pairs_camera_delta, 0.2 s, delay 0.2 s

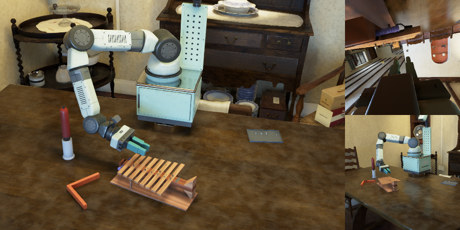R -105 130 1629, 87 44 -21, 42 -47 77, 20. Camera 1072, 4 -86 -51

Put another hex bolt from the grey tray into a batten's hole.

position x=+58 y=-21 z=+22 rotation rx=+0.9 ry=-25.2 rz=-12.0 grip=+6
